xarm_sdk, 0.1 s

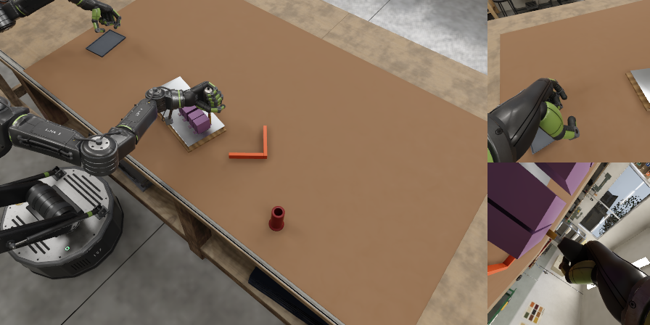R 565 -591 913, 21 -98 -7, 97 21 -8, 0, tips 35 63 103, 20 36 70, 5 35 70, -10 31 64, -23 31 60. L 590 32 887, -25 -47 -84, -97 6 25, 24, tips 17 -20 107, 16 -74 107, 7 -44 74, -10 -40 66, -21 -39 60. Base. Camera -36 -1171 1863, 42 35 -84, 64 -77 0
right.set_servo_cartesian([564.9, -590.9, 912.5, -130.7, 84.1, 151.5])
right.set_gripper_position(0)
right.move_thumb(35.1, 62.9, 103.0)
right.move_index(19.6, 36.1, 70.0)
right.move_middle(5.4, 35.0, 69.6)
right.move_ring(-9.5, 31.2, 64.3)
right.move_little(-22.6, 31.4, 60.3)
left.set_servo_cartesian([589.8, 31.5, 886.6, 163.3, -28.3, -85.6])
left.set_gripper_position(217)
left.move_thumb(16.7, -19.6, 106.9)
left.move_index(16.4, -74.4, 107.5)
left.move_middle(6.6, -43.8, 74.2)
left.move_ring(-9.7, -40.0, 66.3)
left.move_little(-21.4, -39.0, 59.6)
base.move(0.0, 0.0, 0.0)

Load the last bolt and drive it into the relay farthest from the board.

right.set_servo_cartesian([564.8, -590.4, 907.8, -124.9, 84.3, 157.3])
right.move_thumb(34.1, 65.3, 101.8)
right.move_index(20.7, 43.3, 56.0)
right.move_middle(5.3, 42.9, 58.0)
right.move_ring(-10.5, 41.2, 55.3)
right.move_little(-22.0, 40.4, 51.5)
left.set_servo_cartesian([590.2, 31.5, 886.4, 163.3, -28.3, -85.6])
left.set_gripper_position(220)
left.move_thumb(16.6, -19.5, 107.1)
left.move_index(16.2, -74.1, 107.7)
left.move_middle(6.7, -43.8, 74.3)
left.move_ring(-9.7, -40.4, 66.0)
left.move_little(-21.3, -39.3, 59.4)
